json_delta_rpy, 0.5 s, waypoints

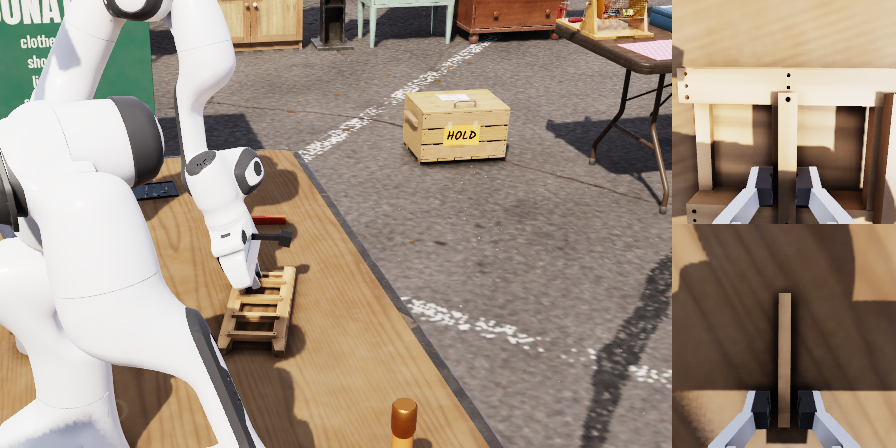R 192 -747 18, 21 38 -90, 87 -49 0, 20. L 424 87 34, 36 -8 -93, -29 -96 -3, 15. Camera 111 -1511 940, 26 86 -43, 96 -28 2

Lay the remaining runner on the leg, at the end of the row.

{"right": {"position": {"x": 0.1, "y": 0.0, "z": 1.9}, "grip": 0.00}, "left": {"position": {"x": -0.9, "y": 0.1, "z": -0.9}, "rotation": {"roll": 0.0, "pitch": 0.2, "yaw": 0.0}, "grip": 0.00}}
